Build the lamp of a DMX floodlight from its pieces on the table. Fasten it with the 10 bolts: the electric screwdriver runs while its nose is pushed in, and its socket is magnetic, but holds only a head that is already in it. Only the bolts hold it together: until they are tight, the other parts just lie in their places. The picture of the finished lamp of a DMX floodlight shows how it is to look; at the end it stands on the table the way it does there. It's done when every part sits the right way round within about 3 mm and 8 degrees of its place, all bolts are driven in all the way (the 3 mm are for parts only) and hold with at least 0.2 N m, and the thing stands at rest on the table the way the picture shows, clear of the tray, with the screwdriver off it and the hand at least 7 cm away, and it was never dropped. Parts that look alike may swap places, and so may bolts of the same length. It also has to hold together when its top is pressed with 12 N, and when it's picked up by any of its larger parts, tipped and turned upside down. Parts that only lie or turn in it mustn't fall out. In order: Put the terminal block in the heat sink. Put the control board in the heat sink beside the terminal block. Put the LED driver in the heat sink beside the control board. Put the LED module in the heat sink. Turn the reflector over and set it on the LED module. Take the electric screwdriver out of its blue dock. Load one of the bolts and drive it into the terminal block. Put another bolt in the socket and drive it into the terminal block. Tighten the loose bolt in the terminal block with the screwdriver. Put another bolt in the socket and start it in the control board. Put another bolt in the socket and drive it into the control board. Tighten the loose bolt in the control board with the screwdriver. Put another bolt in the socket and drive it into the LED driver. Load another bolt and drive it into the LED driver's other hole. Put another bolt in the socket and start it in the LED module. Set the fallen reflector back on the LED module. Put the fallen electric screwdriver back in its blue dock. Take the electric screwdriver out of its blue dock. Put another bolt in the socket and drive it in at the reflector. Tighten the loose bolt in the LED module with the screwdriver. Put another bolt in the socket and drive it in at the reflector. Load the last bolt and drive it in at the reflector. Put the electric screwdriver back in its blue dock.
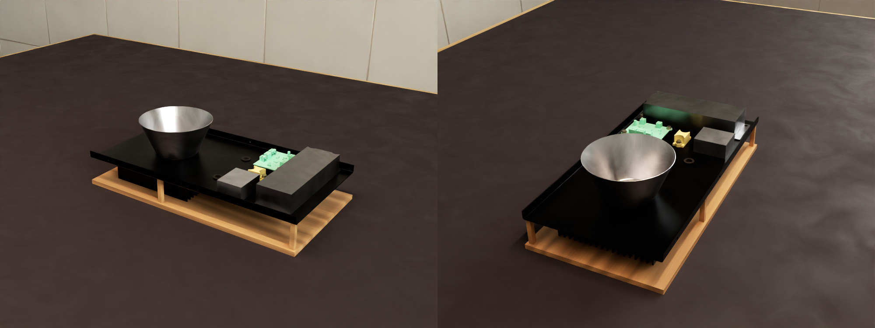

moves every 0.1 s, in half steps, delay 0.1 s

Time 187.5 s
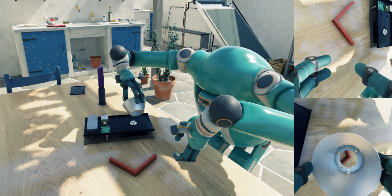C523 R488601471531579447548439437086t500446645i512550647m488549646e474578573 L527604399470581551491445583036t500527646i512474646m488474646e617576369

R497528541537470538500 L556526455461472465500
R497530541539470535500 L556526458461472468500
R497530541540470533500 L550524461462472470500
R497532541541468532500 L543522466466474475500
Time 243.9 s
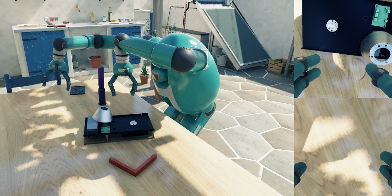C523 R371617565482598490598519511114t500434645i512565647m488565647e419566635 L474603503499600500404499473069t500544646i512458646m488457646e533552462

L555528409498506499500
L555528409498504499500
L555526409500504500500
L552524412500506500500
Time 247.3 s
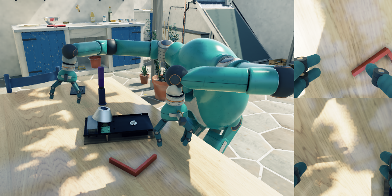C523 R400617519482598490598519511114t500434645i512565647m488565647e446566591 L524614421500600500402500480069t500544646i512458646m488457646e597554412

B500539500
B500537500
B500536500
B500535500
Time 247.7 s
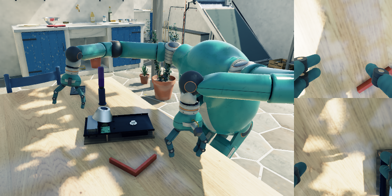C523 R408617504482598490598519511114t500434645i512565647m488565647e455566576 L533614407500600500402500480069t500544646i512458646m488457646e606554398

B500533500
B500531500
B500529500
B500527500
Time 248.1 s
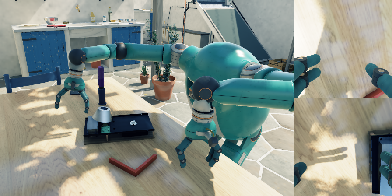C523 R416617492482598490598519511114t500434645i512565647m488565647e463566564 L540614395500600500402500481069t500544646i512458646m488457646e613554385

B500524500
B500521500
B500518500
B500515500
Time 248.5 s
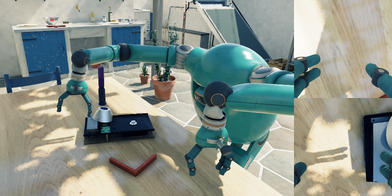C523 R420617485482598491598519511114t500434645i512565647m488565647e468566555 L545614387500600500402500480069t500544646i512458646m488457646e619554376

B500512500
B500508500
B500505500
hold
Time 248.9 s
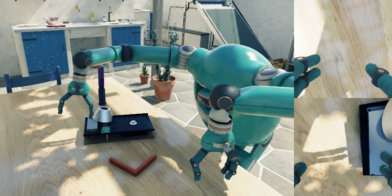C523 R423617480482598491598519511114t500434645i512565647m488565647e471566550 L548614383500600500402500480069t500544646i512458646m488457646e622554372

hold
hold
hold
hold
hold
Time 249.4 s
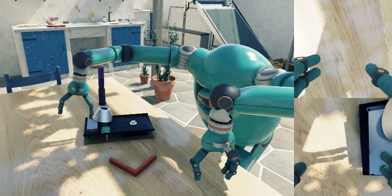C523 R423617480482598490598519511114t500434645i512565647m488565647e471566550 L548614383500600500402500480069t500544646i512458646m488457646e622554372

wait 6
Rt500499500i500501500
Rt500497501i500503500m500503500
Rt500494501i500506500m500506500
Rt500493500i500508500m500507500
Rt500494500m500505500
Rm500503500
Rt500499500
